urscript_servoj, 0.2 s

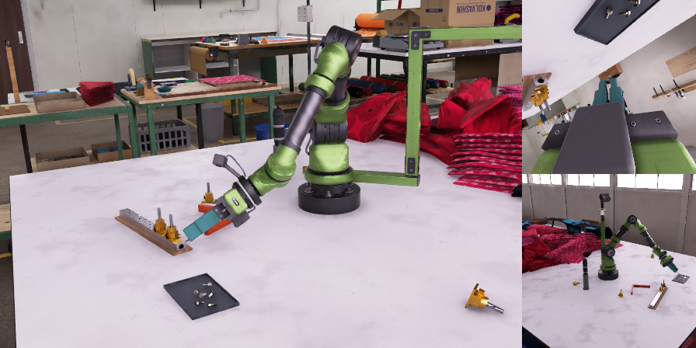R joints -28 39 -34 113 -104 33 -20, 503 -148 101, 52 -69 -50, 85 42 31, 8. Camera 1450 399 540, -89 -36 -29, -37 93 -4
servoj([-0.4816, 0.6876, -0.5864, 1.9724, -1.8203, 0.5792, -0.3499])
rq_move(233)

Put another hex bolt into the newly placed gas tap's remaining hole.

servoj([-0.3921, 0.5897, -0.5476, 1.9865, -1.6878, 0.5321, -0.2045])
rq_move(255)
